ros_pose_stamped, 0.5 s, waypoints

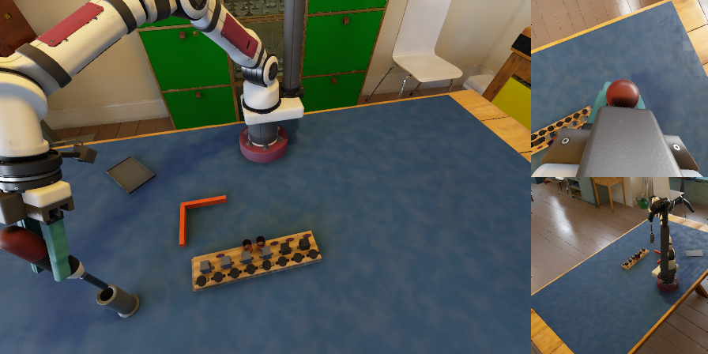R 467 -391 263, 44 -24 -87, -47 -88 0, 31. Camera 654 -95 614, -63 9 -77, 18 98 -3
pose: {position: {x: 0.4672, y: -0.3910, z: 0.2628}, orientation: {x: 0.937, y: -0.235, z: 0.251, w: 0.063}}
gripper: {position: 0.0308}

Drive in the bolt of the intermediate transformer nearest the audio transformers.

pose: {position: {x: 0.4418, y: -0.2117, z: 0.2412}, orientation: {x: 0.966, y: 0.003, z: 0.257, w: -0.003}}
gripper: {position: 0.0007}
